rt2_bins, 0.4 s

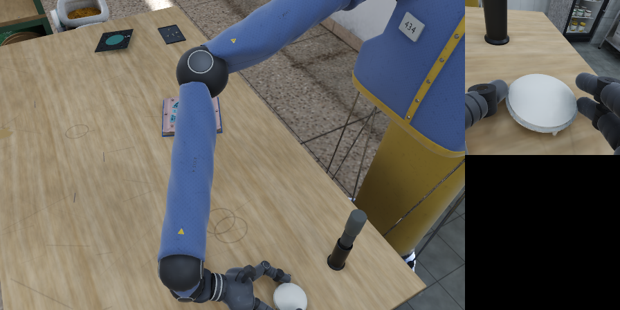R 604 211 796, -82 39 -42, 37 92 13, 77, tips 0 -51 176, 15 46 178, -15 51 178. Base. Camera 890 437 1696, -32 -58 -75, -88 47 1

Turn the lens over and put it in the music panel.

0 126 129 138 112 92 159 150 128 127 128 128 129 128 128 129 128 128 128 128
